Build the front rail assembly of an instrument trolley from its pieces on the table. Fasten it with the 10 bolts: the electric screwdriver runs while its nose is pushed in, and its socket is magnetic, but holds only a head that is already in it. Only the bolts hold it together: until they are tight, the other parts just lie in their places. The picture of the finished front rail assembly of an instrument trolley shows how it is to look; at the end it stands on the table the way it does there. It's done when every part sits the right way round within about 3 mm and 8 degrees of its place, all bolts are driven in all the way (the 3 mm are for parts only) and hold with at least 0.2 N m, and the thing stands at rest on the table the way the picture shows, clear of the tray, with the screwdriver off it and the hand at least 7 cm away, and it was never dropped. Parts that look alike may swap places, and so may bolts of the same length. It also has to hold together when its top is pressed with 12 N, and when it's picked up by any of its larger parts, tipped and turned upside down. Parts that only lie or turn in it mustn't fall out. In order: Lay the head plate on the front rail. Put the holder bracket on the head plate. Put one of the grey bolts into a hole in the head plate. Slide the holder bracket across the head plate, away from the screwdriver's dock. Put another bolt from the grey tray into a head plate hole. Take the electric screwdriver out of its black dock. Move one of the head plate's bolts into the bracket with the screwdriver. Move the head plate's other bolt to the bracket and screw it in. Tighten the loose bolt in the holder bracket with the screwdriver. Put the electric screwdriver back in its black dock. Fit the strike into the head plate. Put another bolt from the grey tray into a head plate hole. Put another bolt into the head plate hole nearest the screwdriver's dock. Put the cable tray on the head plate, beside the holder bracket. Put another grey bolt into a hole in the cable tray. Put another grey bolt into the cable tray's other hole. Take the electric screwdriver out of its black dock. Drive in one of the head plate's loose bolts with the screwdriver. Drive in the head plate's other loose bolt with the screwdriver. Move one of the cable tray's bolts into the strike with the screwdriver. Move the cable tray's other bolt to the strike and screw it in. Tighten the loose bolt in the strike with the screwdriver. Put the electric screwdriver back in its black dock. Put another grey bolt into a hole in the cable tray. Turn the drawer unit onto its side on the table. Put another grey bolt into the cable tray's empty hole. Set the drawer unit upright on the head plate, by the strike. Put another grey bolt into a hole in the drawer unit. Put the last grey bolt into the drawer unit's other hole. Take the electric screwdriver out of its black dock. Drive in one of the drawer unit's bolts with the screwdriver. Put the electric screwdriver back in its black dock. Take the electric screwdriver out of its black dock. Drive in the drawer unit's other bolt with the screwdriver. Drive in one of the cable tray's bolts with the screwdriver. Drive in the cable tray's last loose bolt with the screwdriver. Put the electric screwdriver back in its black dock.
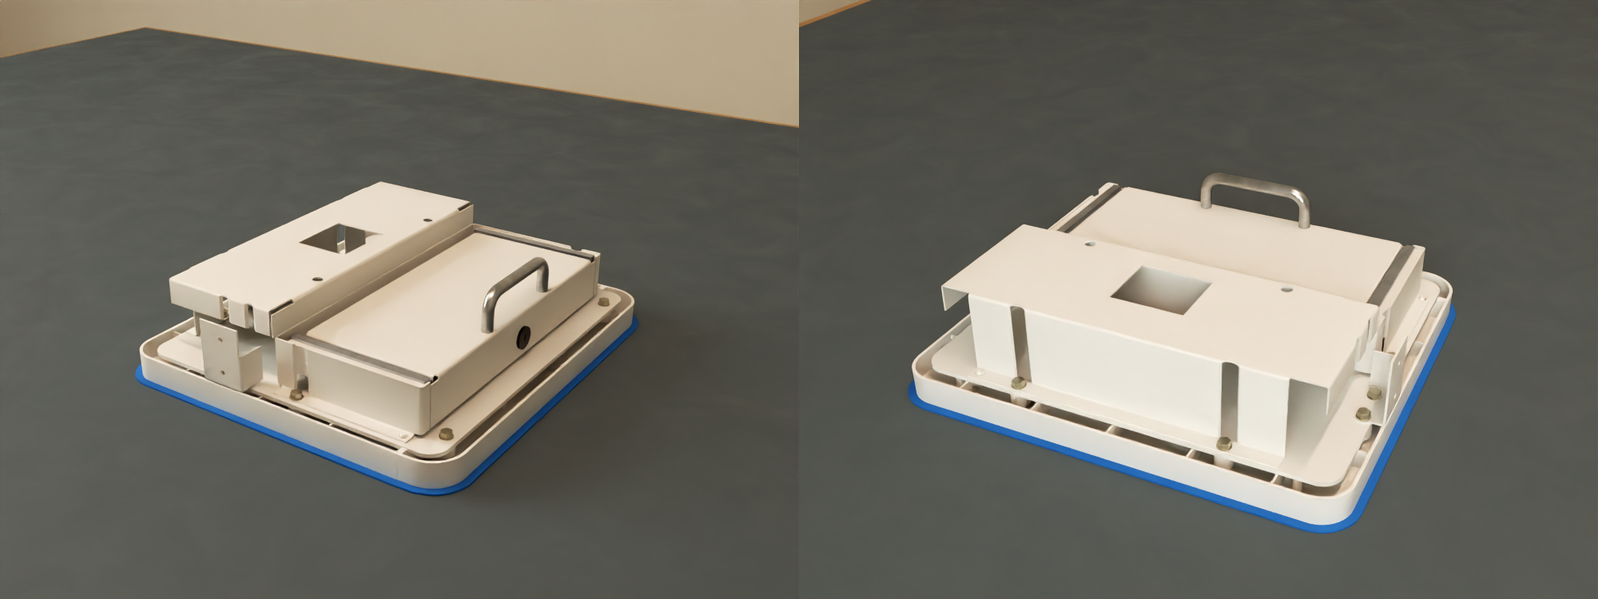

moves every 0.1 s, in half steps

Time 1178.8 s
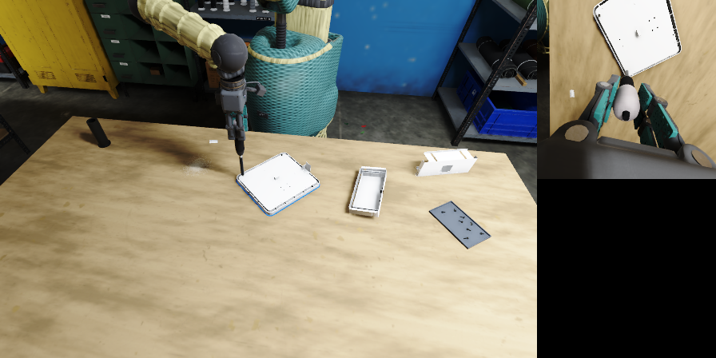C547 R481635421500600501489501401033e404577513

R502500502
R502500502
hold
hold
hold
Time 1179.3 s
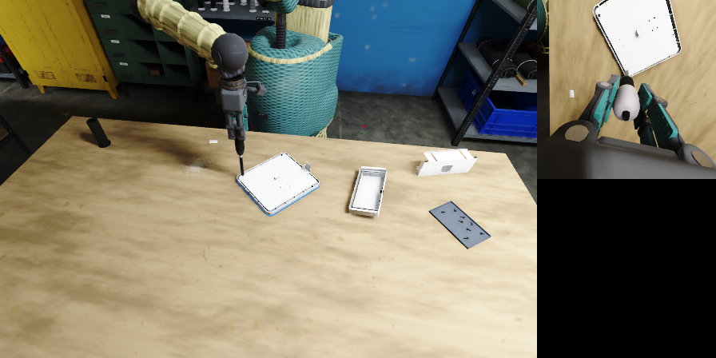C547 R482635421500600500489500401033e404577514

hold
hold
hold
hold
hold
hold
hold
R500502500
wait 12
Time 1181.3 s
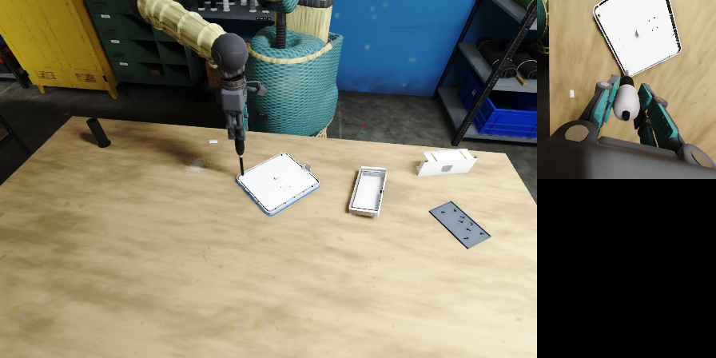C547 R482635421500600500489500401033e404577514

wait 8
R500498502
R500494502
R500490500
R502486498
R500486498
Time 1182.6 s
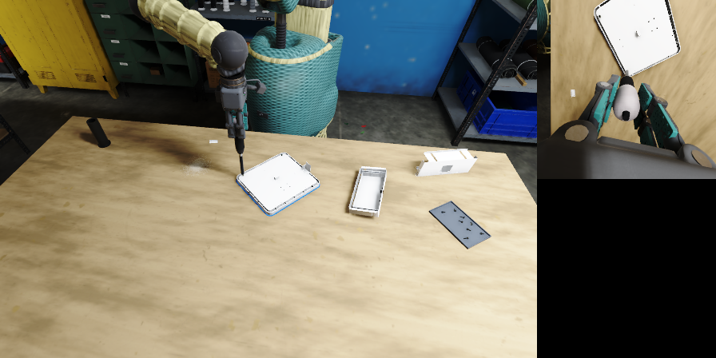C547 R482633421500600500489500401033e405576514

R498484500
R500478500
R500470502500502500500
R500460504500506500500
R500458504500512500500
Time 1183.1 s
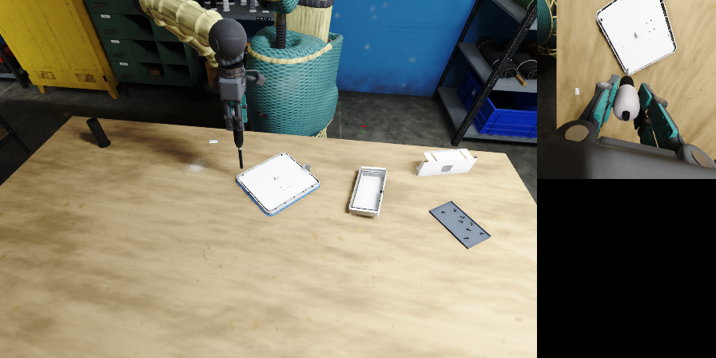C547 R481626421500600500486500401033e406574516

R502474500500524500500e512488507
R504496496500532500500
R504504494502536500500
R504500496502536500500
R504498496500536500500
